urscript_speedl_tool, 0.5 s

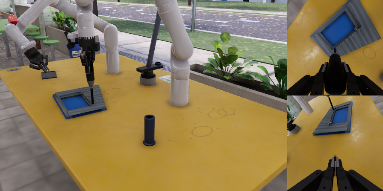R -588 429 1417, 66 67 -35, -70 36 -62, 2. L -256 330 1116, -1 100 1, 17 -1 99, 37. Camera 536, 0 39 92, 100 0 0

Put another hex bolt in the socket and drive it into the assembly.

speedl(in_tool([0.000, 0.000, 0.000, 0.00, 0.00, 0.00]), a=5) # right
rq_move(255) # right
speedl(in_tool([-0.001, 0.001, -0.010, 0.00, 0.00, 0.00]), a=5) # left
rq_move(254) # left
